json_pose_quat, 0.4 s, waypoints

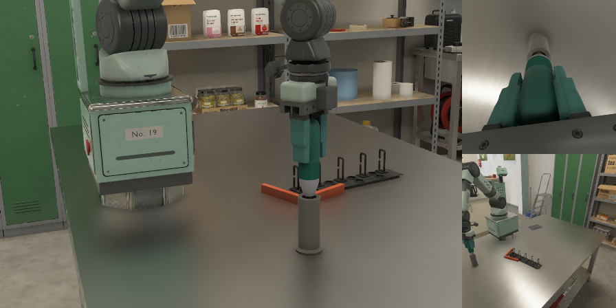R 223 -418 179, 1 0 -100, 87 49 1, 36. Camera -203 -1332 449, 29 92 -26, 95 -31 -3
{"arm": {"position": [0.223, -0.418, 0.179], "rotation": [0.003, 0.503, 0.864, 0.003], "gripper": 0.036}}

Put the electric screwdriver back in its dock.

{"arm": {"position": [0.222, -0.419, 0.168], "rotation": [0.001, 0.502, 0.865, 0.004], "gripper": 0.026}}
